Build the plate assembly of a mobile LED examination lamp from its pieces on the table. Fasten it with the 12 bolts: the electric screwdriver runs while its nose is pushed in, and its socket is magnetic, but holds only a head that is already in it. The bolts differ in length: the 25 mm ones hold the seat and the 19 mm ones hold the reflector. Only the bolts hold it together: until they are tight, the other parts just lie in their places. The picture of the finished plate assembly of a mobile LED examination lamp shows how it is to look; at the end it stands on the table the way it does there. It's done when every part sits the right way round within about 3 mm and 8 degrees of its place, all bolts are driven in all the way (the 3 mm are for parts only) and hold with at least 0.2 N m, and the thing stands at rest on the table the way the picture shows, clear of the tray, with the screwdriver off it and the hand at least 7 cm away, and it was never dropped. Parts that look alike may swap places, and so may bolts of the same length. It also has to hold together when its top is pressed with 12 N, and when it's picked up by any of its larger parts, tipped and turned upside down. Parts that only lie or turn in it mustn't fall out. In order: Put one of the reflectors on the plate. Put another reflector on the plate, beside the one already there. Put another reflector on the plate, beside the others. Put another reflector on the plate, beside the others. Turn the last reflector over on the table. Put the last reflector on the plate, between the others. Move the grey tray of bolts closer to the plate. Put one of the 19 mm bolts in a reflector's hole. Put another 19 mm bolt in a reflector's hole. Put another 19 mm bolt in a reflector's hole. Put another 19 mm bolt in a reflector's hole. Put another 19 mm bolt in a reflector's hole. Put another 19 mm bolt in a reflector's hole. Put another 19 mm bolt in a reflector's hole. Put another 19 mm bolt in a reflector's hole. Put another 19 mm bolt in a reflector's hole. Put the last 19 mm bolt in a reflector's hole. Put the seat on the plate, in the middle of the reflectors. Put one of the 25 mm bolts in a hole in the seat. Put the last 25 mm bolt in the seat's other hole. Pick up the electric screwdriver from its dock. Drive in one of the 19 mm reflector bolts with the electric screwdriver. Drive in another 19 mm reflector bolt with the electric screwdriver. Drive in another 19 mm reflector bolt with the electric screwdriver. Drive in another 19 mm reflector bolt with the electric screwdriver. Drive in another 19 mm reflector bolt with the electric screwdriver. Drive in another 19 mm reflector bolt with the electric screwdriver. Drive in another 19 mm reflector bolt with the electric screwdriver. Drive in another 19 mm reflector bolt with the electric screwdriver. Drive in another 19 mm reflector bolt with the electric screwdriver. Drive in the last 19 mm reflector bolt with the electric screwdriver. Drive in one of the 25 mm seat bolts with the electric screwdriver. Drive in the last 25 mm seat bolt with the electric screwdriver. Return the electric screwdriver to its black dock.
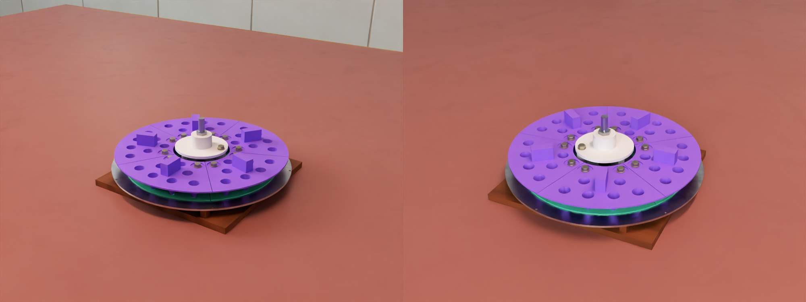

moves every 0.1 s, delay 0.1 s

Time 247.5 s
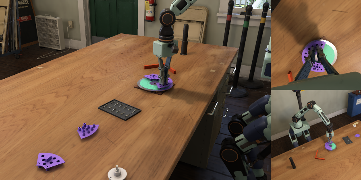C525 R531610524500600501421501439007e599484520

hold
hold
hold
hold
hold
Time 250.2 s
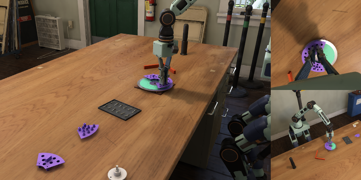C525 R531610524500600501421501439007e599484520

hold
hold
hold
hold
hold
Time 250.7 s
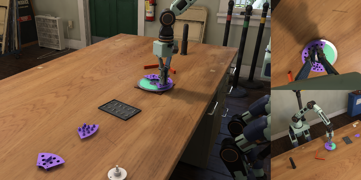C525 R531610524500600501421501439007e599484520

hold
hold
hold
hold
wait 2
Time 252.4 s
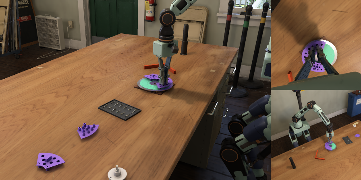C525 R531610524500600501421501439007e599484520

hold
hold
R500501500500500500508
hold
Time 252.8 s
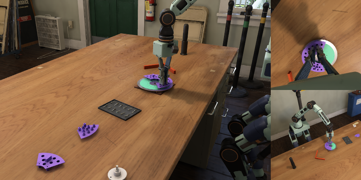C525 R531610524500600501421501439012e599484520

hold
hold
hold
hold
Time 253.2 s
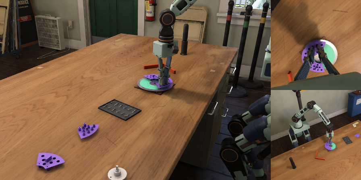C525 R531611524500600501421501439015e599484520

hold
hold
hold
hold
hold
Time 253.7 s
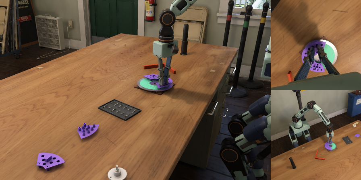C525 R531611524500600501421501439015e599484520

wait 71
R500499500
R500497500
R500494500
R500489500
R500483501
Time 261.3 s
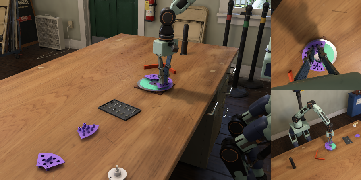C525 R531608524500600501421501439015e600483520

R500477500
R501475500
R500477500
R500481501
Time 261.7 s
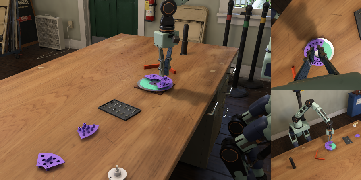C525 R531598524500600501420500439015e604478520

R500485500
R500490500
R499495500
hold
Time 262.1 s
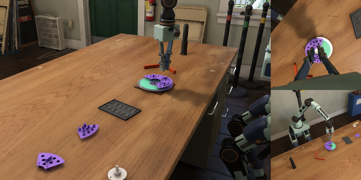C525 R531593525500600501421501439015e606477521

R500500500
hold
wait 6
B500502500
B499505500
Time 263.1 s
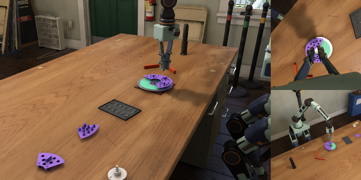C525 R531593524500600501420501439015e606477520

B498510500
B497514500
B496518500
B496521500
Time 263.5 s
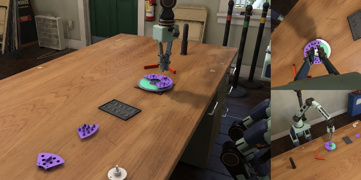C525 R529593518500600501420501439015e604477515

B495525500
B495528500
B494531500
B493533500
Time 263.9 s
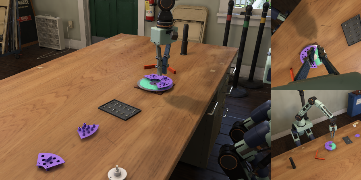C525 R526593507500600501420501439015e601477503

B493534500
B493536501
B493537501
B492538500
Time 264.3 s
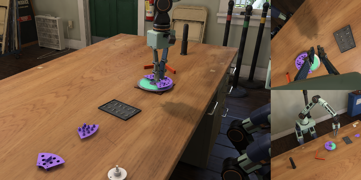C525 R522593491500600501421501439015e597477488

B493537500
B493538500
B493537500
B493535500
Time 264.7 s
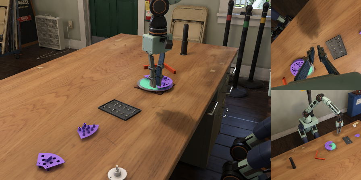C525 R517593475500600501421501439015e592477472

B493533500
B494531500
B494528500
B495525500
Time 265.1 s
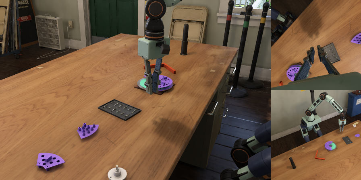C525 R513593462500600501421501439015e588477458

B496522500
B497519500
B497514500
B498510500
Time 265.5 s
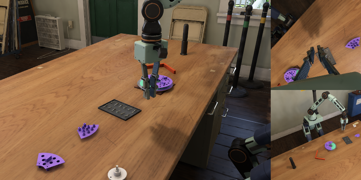C525 R511593453500600501421501439015e586477450

B499506500
hold
B499502500
B499504500
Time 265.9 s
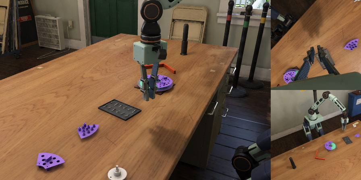C525 R511593452500600501421501439015e585477448

B500508500
B500511501
B500514501
B499516500
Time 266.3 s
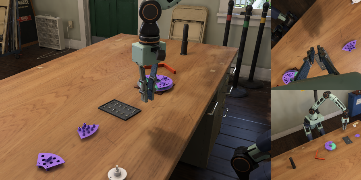C525 R509593448500600501421501439015e583477444

B499519500
B499522500
B499524500
B499526500
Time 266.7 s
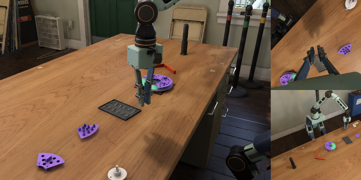C525 R505593439500600501421501439015e580477436

B499528500
B499530500
B499532500
B499534500
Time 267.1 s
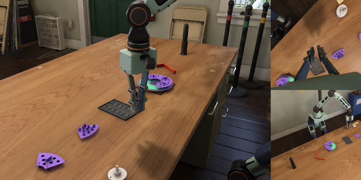C525 R499593428500600501421501439015e574477424

B499536500
B499537500
B499537501
B498538501
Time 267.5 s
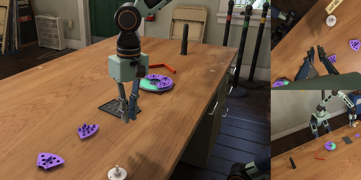C525 R493593413500600501421501439015e567477409

B498539500
B499540500
B499539500
B499539500
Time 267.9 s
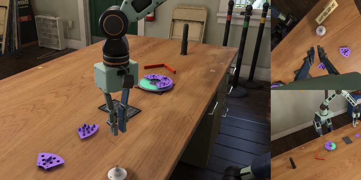C525 R485593397500600501421501439015e560477394

B498539500
B498538500
B499538500
B499537500
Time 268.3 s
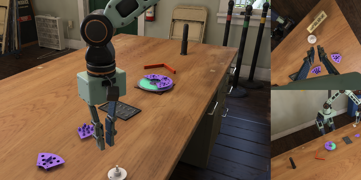C525 R477593380500600501421501439015e553477378

B499535501
B499533501
B499532500
B499531500
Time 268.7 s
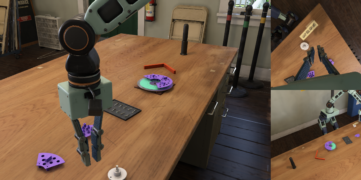C525 R472593368500600501421501439015e547477365

B499529500
B499527500
B499524500
B499522500
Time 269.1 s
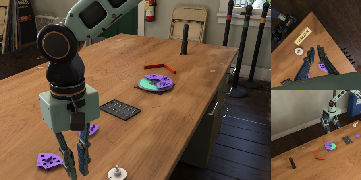C525 R467593357500600501421501439015e542477354

B499519500
B499517500
B499514500
B500511500
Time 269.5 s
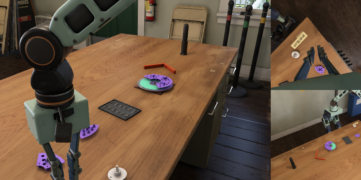C525 R464593350500600501421501439015e539477347

B500508500
B500505500
hold
hold
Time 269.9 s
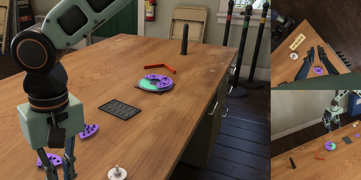C525 R463593348500600501421501439015e537477345

hold
hold
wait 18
R498500503500502500500
R496501507500505500500
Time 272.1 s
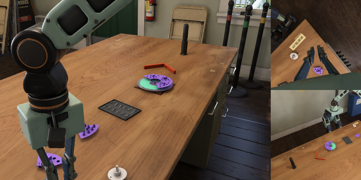C525 R463593348500600501421501439015e537477345

R493503512500508500500
R491504517500512500500
R488505523500516500500
R486506527500518500506
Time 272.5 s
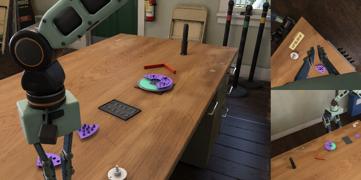C525 R459594354500600501412501452015e534480346

R486506527500518500500
R486505526500519500500
R486505526500519500500
R484505526500518501500
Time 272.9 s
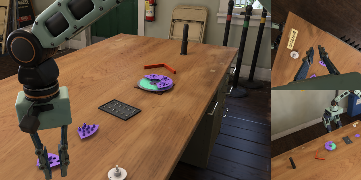C525 R453596366501600500402501479021e528486350

R484505528500518501500
R484506528500519501500
R484506528500519500500
R484506525500519500500
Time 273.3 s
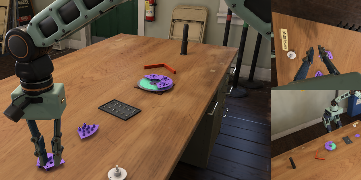C525 R446599378501600500400501507021e521494355

R484506526500519501500
R485506526500518501500
R487506524500516500500
R490505520500514500500
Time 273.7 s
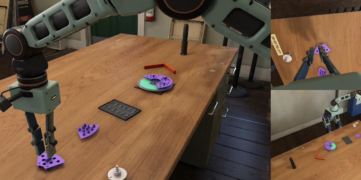C525 R439601389501600499406501534021e516503361

R492503515501511501500
R495502509501507501500
R497501504
R499500502500501500500
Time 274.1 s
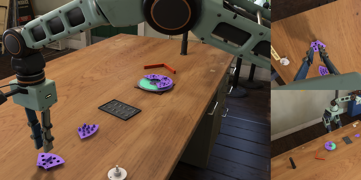C525 R436603395500600500412500547021e514507364

hold
hold
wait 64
R500501500
R500504501
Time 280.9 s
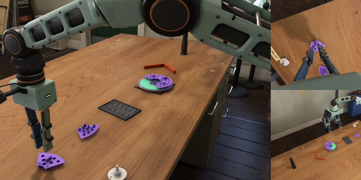C525 R436603395500600500412500548021e514507364

R501508501
R501512503
R501514503
R501516503
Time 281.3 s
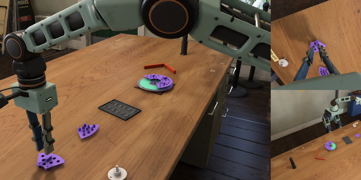C525 R437608396501600500412501548021e513509364

R502515502
R502513501
R501509500
R501505500
